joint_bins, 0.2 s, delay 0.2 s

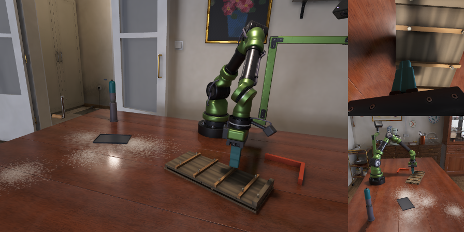R joints -47 35 -38 108 13 55 78, 390 117 48, 0 -1 -100, 99 -14 0, 0. Camera 1030 119 371, -91 -30 -27, -32 95 3

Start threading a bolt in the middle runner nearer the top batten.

142 121 146 129 115 122 73 0
